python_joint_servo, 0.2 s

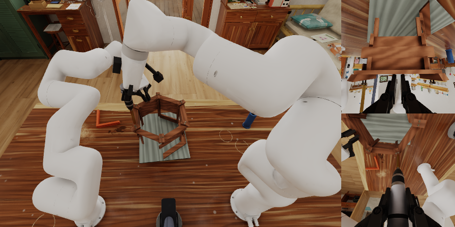R joints -56 -15 96 88 33 80 119, 351 134 406, -6 34 -94, -98 -17 0, 30. L joints 14 47 -10 64 43 115 40, 533 102 200, -69 -47 -54, 56 -83 1, 10. Camera -83 -3 804, 64 -2 -77, -4 -100 0
right.servo_j([-0.974, -0.268, 1.674, 1.541, 0.574, 1.393, 2.070])
right.gripper.move(0.030)
left.servo_j([0.247, 0.821, -0.181, 1.115, 0.755, 2.011, 0.690])
left.gripper.move(0.010)

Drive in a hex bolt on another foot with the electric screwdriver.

right.servo_j([-0.960, -0.266, 1.666, 1.561, 0.573, 1.377, 2.066])
right.gripper.move(0.000)
left.servo_j([0.251, 0.822, -0.184, 1.130, 0.748, 2.000, 0.684])
